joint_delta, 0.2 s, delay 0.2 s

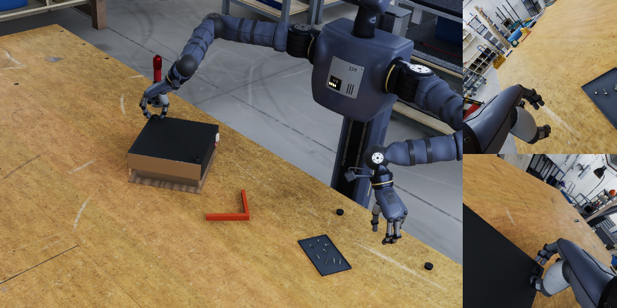R joints 89 69 -94 100 52 -83 89, 554 -462 130, 0 0 -100, 58 -81 0, 30, tips 15 25 124, 24 70 125, 6 70 125, -10 41 66, -21 39 60. L joints 92 69 -110 120 50 -94 124, 457 392 67, 0 -1 -100, -38 -93 1, 40, tips 15 -20 125, 24 -75 125, 7 -75 126, -10 -40 66, -22 -39 59. Torso joints 613. Base. Camera 1741 876 1152, -64 -53 -55, -67 74 6

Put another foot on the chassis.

R499500499500498501501502t499498501i500501500m500500500r500500500l500500499 L473584513438511500527501t500500500i500500500m500500500r500500500l501500500 B500500500
